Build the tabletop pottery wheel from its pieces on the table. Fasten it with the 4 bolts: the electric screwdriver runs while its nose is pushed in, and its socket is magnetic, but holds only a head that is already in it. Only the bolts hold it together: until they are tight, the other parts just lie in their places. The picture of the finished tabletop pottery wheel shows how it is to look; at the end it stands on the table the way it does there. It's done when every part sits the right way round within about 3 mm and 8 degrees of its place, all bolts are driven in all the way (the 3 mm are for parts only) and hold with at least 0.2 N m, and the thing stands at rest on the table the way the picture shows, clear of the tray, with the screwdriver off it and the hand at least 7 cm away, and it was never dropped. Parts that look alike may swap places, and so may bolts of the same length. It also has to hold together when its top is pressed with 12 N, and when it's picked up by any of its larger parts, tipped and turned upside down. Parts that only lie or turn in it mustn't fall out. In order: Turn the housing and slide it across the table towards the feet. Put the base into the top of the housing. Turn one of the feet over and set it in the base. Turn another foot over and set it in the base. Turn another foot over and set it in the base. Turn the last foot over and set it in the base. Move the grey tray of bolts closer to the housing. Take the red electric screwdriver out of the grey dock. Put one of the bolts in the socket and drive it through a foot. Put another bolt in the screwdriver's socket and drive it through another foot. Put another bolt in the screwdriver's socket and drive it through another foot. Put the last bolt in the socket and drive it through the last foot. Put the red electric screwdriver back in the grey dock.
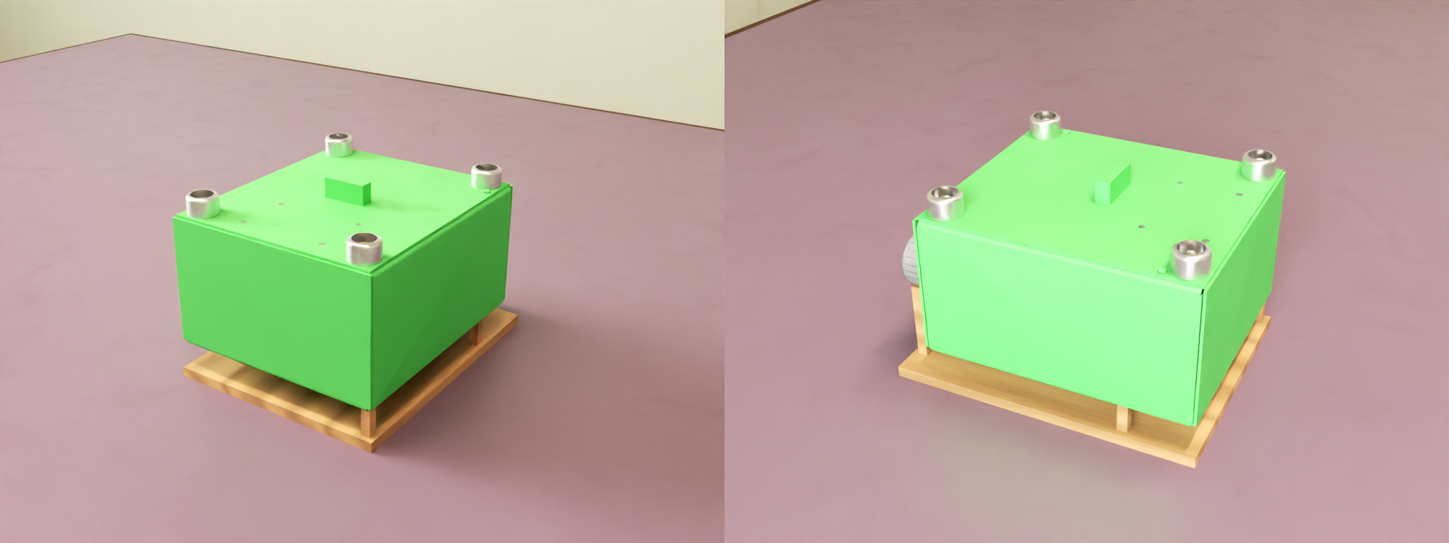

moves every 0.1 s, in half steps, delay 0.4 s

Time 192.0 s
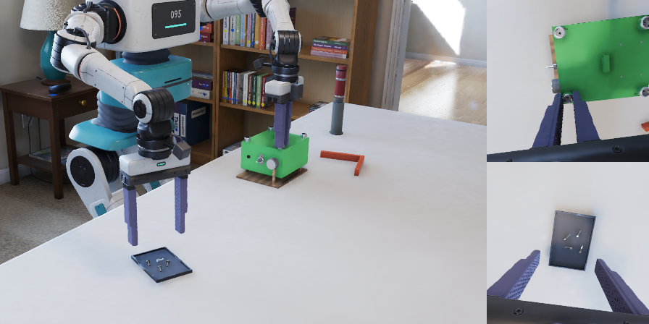C519 R460633529500600502416501446093e408552583 L524621639500600497551502586017e516532710

L499504501
hold
hold
hold
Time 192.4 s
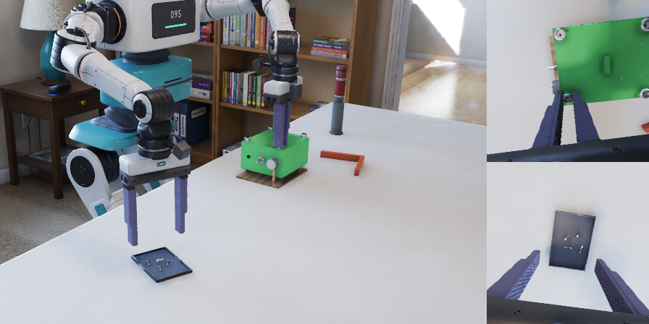C519 R460633529500600502416501446093e408552583 L524621639500600497551502586017e516532711

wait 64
L500502500
L503500500
L504498499
L507496499
L506496497
L506498497
L504502496
L503504497
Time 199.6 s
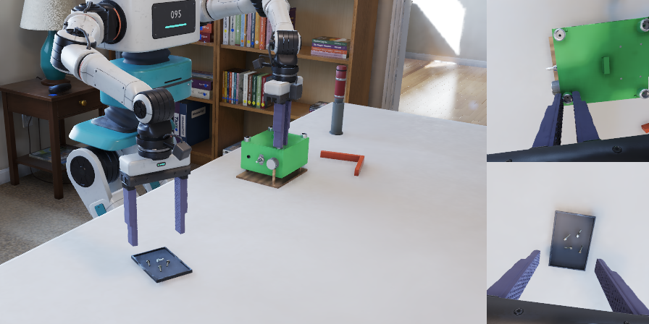C519 R460633529500600502416501446093e408552583 L524621639500600498551502586017e516532710

hold
L500502500
L500502500
L500504500
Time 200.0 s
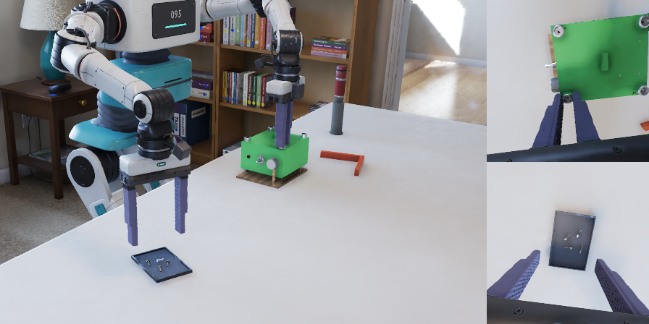C519 R460633529500600502416501446093e408552583 L525621639500600497551502586017e516532710

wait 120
L500504500500500500515
L500504500500500500513
hold
hold
hold
hold
hold
R500506500 L499494499
